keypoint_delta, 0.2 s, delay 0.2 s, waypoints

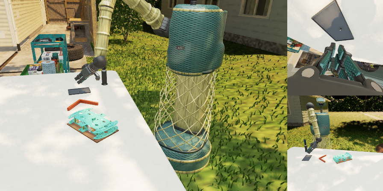R -423 501 1397, -70 64 33, -41 1 -91, 11. Base. Camera 599, 1 40 92, 100 -3 0

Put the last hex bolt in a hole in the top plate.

R531530484483469512481468512 B500500500
